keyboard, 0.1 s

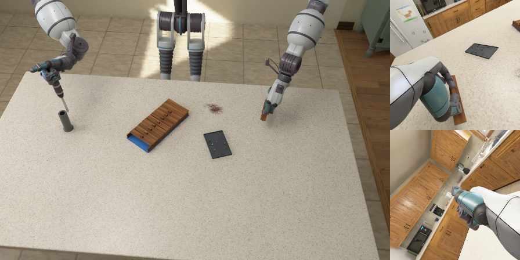R -557 1022 1069, 33 0 -95, -95 0 -33, 0, tips 71 123 96, 33 57 70, 7 45 70. L 353 1311 1197, -21 98 4, 22 1 98, 5, tips 24 -39 133, 27 -72 135, 9 -56 79. Base. Camera 1376, 1 77 63, 100 -1 0

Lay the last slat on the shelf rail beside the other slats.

L> a20 s5 q2 x5
